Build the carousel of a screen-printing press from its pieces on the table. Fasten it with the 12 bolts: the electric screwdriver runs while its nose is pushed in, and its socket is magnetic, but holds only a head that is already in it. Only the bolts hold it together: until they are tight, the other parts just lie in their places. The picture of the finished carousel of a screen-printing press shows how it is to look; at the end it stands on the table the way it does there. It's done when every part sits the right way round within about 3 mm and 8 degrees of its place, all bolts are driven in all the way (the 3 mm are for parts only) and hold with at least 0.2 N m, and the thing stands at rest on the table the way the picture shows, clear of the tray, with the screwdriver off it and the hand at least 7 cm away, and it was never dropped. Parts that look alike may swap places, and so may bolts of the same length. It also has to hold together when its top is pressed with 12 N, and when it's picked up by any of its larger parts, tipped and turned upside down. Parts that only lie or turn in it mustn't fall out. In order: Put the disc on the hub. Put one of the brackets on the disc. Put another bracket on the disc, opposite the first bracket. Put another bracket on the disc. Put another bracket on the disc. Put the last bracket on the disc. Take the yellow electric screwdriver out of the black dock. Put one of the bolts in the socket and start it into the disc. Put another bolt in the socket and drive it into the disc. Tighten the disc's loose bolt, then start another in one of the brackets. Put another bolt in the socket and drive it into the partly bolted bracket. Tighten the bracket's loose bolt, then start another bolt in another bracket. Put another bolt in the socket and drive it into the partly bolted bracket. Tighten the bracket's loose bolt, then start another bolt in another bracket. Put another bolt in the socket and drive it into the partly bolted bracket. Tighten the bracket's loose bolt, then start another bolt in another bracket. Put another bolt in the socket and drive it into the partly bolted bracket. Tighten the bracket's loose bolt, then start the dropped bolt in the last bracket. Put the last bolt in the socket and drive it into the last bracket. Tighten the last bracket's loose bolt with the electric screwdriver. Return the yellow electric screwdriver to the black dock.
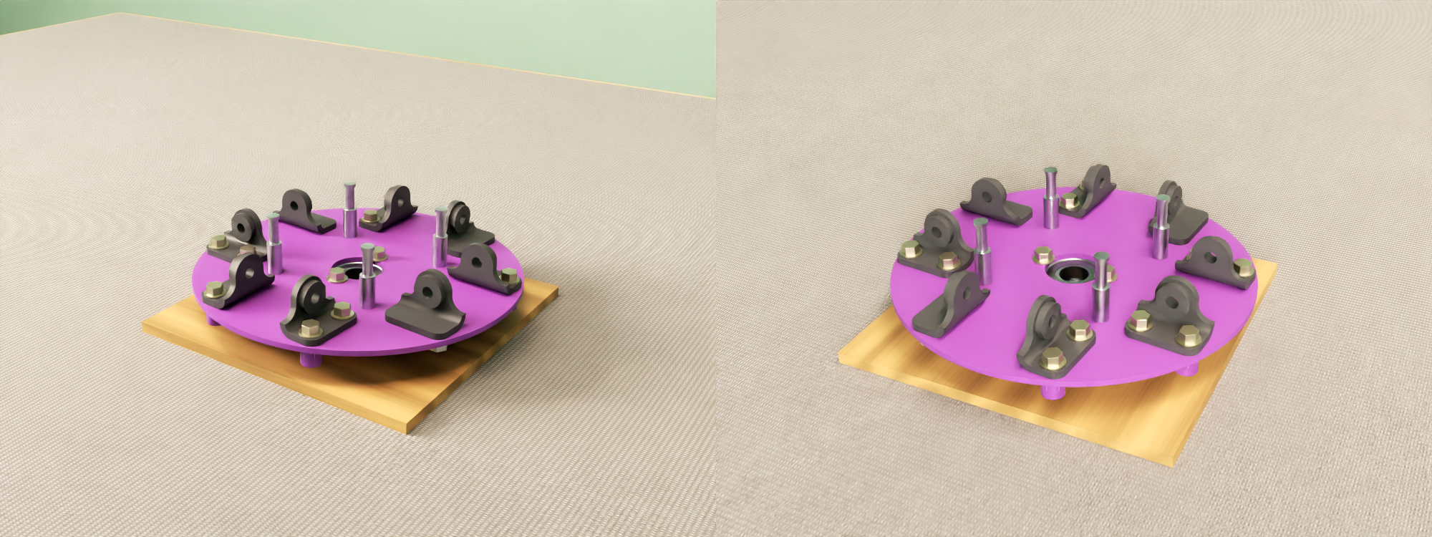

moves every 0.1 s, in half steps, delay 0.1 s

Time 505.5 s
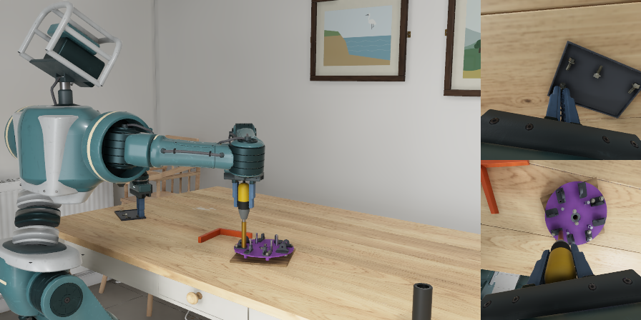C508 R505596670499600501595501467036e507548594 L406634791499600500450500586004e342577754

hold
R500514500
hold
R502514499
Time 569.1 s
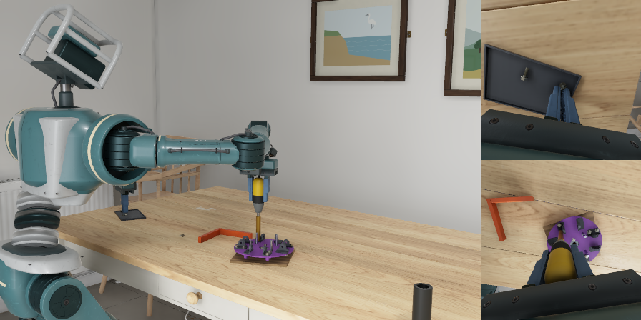C508 R517596689499600501595501467036e507547614 L387634812498600499453500588004e339575755

hold
hold
hold
hold
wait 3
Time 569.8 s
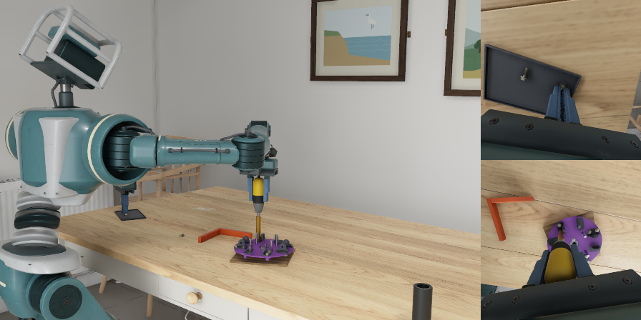C508 R517596689499600501595501467036e507547614 L387634812498600499453500588004e339575755

hold
hold
hold
hold
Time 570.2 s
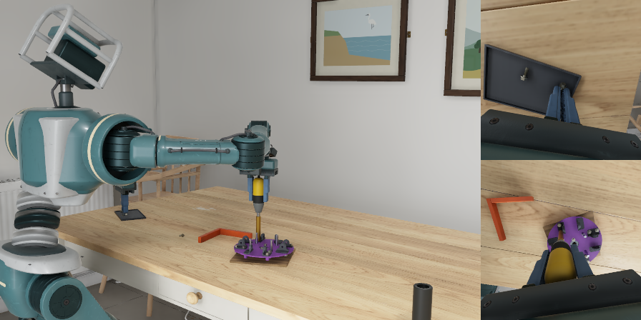C508 R517596689499600501595501467036e507547614 L387634812498600499453500588004e339575755

hold
hold
hold
hold
hold
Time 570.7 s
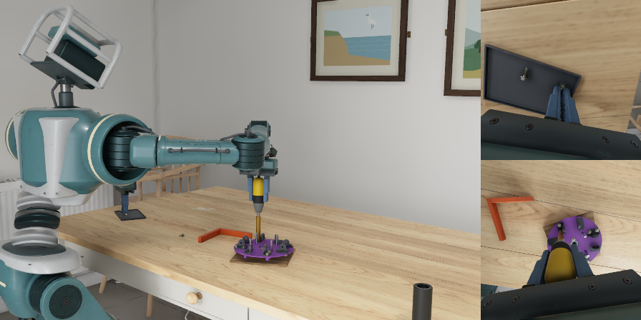C508 R517596689499600501595501467036e507547614 L387634812498600499453500588004e339575755

hold
hold
hold
L500500500
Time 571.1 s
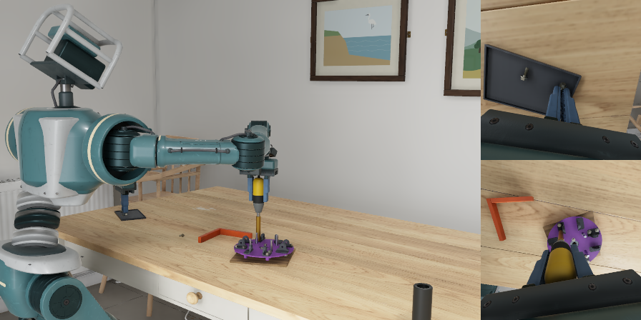C508 R517596689499600501595501467036e507547614 L387634812498600499453500588004e339575755

R500490500 L500488500
R498478501 L499472498
R498464501 L509462487495494497500
R496456501 L521464471488486495500
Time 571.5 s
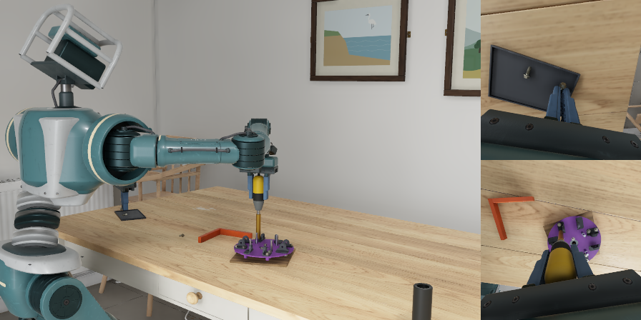C508 R516591689499600501595501467036e507546614 L388629810500600496450503587004e338574756

R490444503 L543476446477474494500
R479434508 L561490422469462492500
R453444526 L571498407462458490500
R426468546 L571496407460458493500
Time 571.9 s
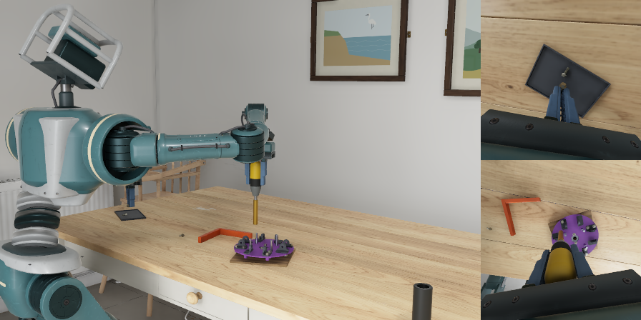C508 R512580691499600501594501467036e507541617 L399626796508597478432521571004e342577755

R410486555 L571496407457456496500
R407490552 L570496409456458498500
R406492550502500499500 L570496409456460500500
R407494552 L574496408455462502500e528530482
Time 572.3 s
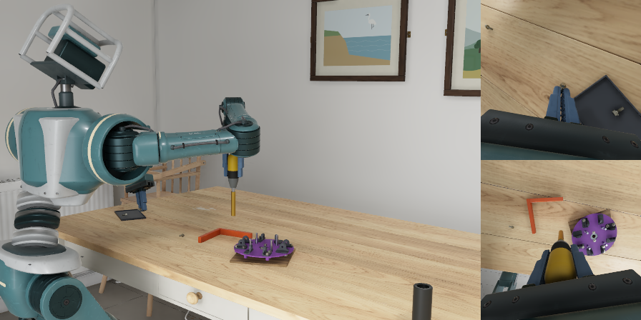C508 R489578704500600501594501467036e504540630 L416625774521584450414540532004e348584751

R407494552 L574496410454462505500
R409492551 L569498414452464507500
R410490551 L566496412453468509500
R409492551 L570494409451470512500
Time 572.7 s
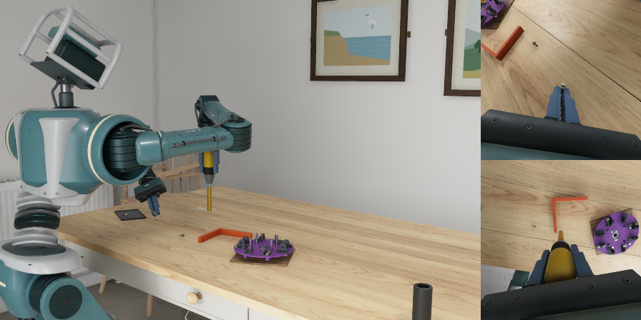C508 R472577714500600501595501467036e497538644 L430624757530568433409540499004e355591746

R414492549 L570492411450472514500
R421494545 L569492414448474515500
R447502532 L568490416449476517500
R471514516 L568490416447480519500
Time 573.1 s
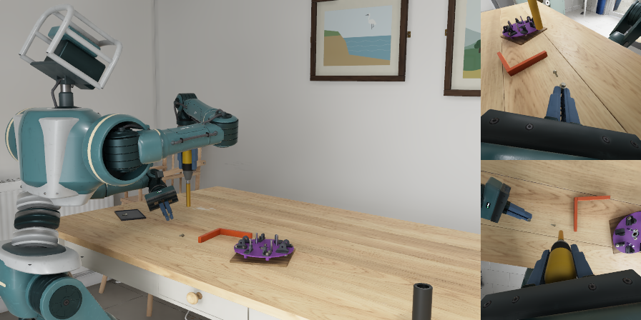C508 R456576723500600501595501467036e489537656 L445622739538543418408524469004e363598738

R491514505 L567488422449482519500
L562488432454484515500
R500498500 L541482455472490510500
L519474478487496504500
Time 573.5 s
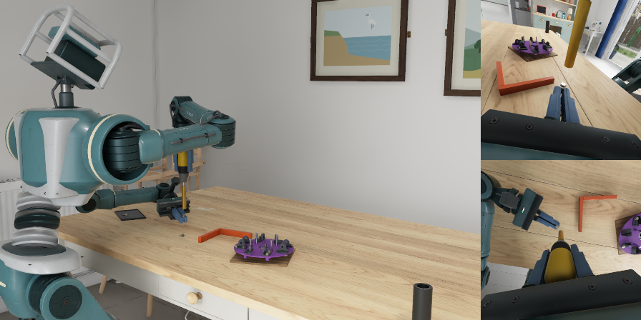C508 R455578724500600501595501467036e488538657 L457618725544521412411500455004e371603730

L505480495
L499492498
hold
hold
hold
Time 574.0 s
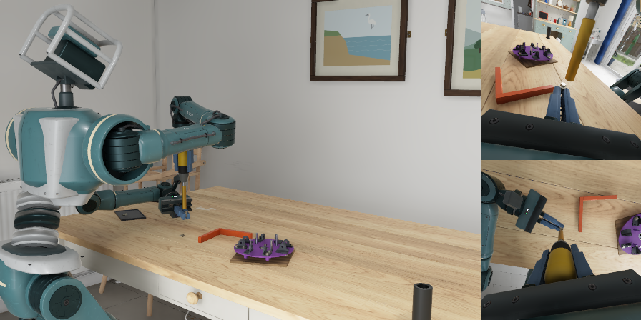C508 R455578724500600501595501467036e488538657 L457617725544520412411500455004e370603730

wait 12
L499498498
L497496497
L495494497
L495492497
L497494497
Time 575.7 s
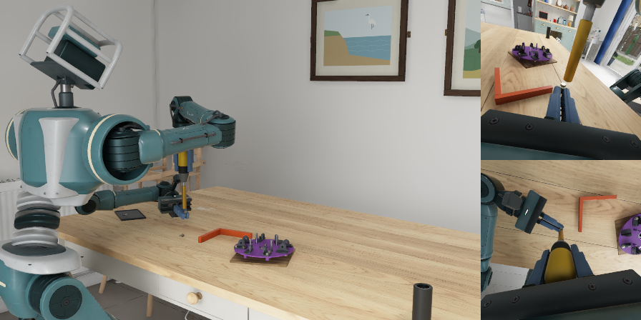C508 R455578724500600501595501467036e488538657 L457615724544520412411500455004e369603730

L499494496
hold
L498496499
L498498499
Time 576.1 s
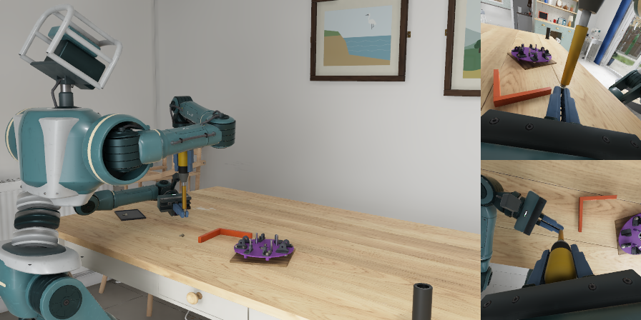C508 R455578724500600501595501467036e488538657 L457615724544520412411500455004e369604730

hold
hold
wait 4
L500494500
L500488500
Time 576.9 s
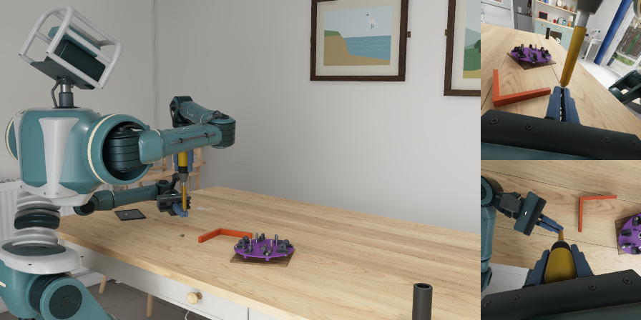C508 R455578724499600501595501467036e488538657 L456614723544520412411500455004e369604730

L500484500
L500482500
hold
L500490500499500498500
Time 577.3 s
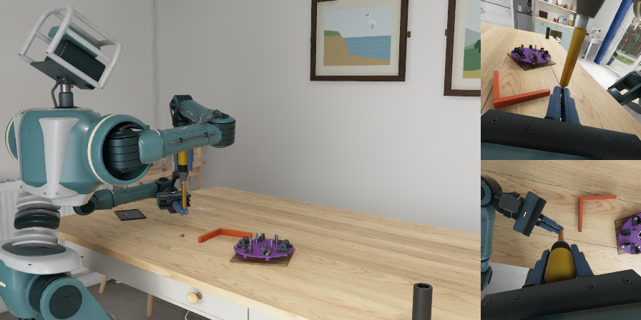C508 R455577724499600502595501467036e488537657 L456612723544521413411500455004e368603730

hold
hold
hold
hold
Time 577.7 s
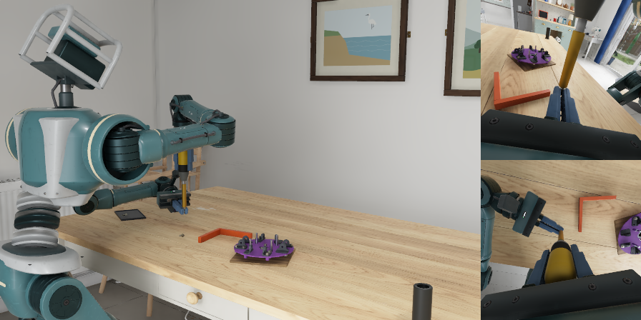C508 R455577724500600502595501467036e488537657 L456612723544521413411500455004e368603730

hold
hold
hold
hold
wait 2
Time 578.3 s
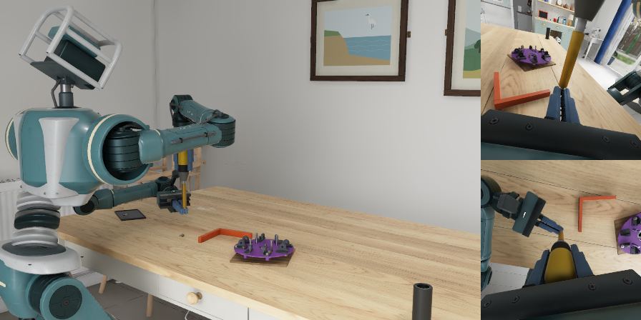C508 R455577724500600501595501467036e488537657 L456612723544521413411500455004e368603730

hold
hold
hold
L500494500
hold
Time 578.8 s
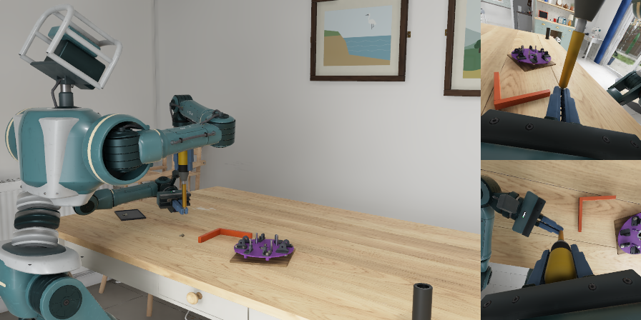C508 R455577724500600501595501467036e488537657 L456612723544521413411500455004e368603730

L500494500
hold
hold
hold
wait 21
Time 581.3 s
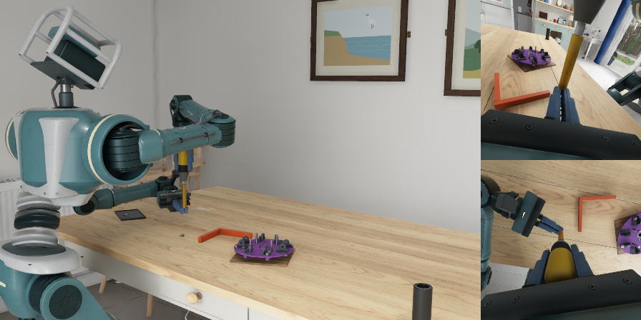C508 R455577724500600501594501467036e488537657 L456611723544521413411500455004e368603730

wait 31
L499498498500500500514
hold
hold
hold
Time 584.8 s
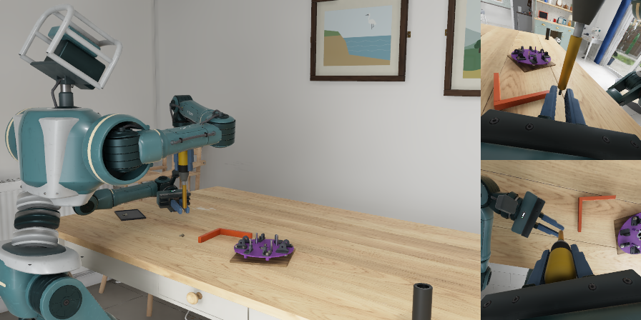C508 R455578724500600501595501467036e488538657 L456611723544521413411501455018e368603730

R500492500 L497504505
R500478500 L491504519
R510470493e504472491 L485506529502500501494
R534476482e518464470 L484510530509498508500
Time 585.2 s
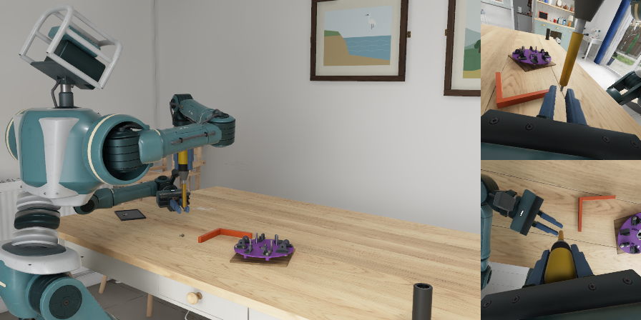C508 R457574723500600501595501467036e488535656 L454612727544522413411500455012e368603731

R562486468 L487516520517496516500
R579494455 L495522505531496527500
R583500449 L501528496541494534500
R585508449 L502528493546492537500
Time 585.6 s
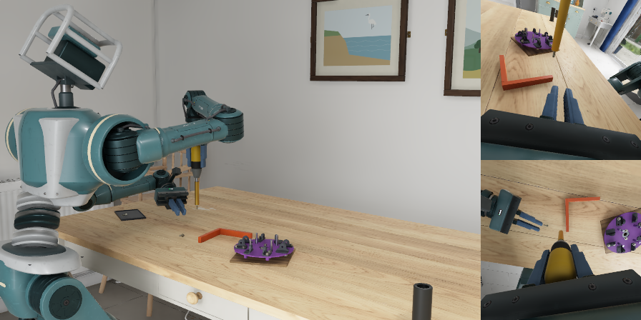C508 R474574713499600502594501467036e496533644 L453617728539551424413493451012e365600735

R583512449 L498530494546490537500
R587512446 L498528494546490537500
R592510443 L498528494548488536500
R588510446 L499524496547488534500
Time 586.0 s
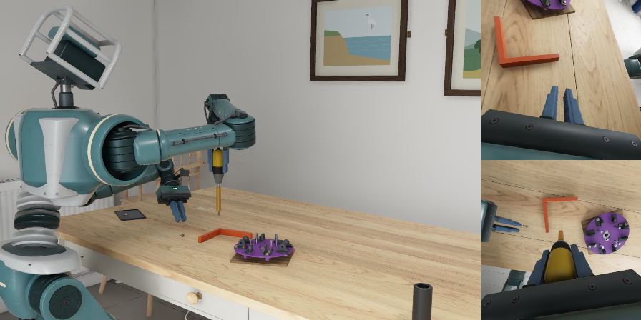C508 R490576703499600502595501467036e503536630 L453623727528579446419489442012e366597738

R587510448 L496522499547488534500
R588508452 L496520501549486532500
R587510456e510502454 L496518499548486528500
R577518463 L496516499543488525500
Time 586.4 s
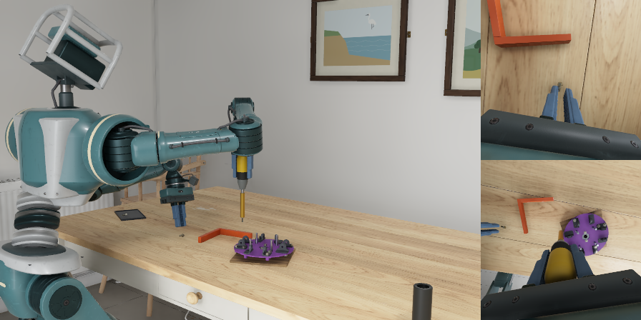C508 R511579692499600502595501467036e506538618 L452628727509598484429495430012e373593739

R557528473 L496512501533490520500
R531542485 L498508501523494514500
R510544493 L498504501515496508500
R501536498
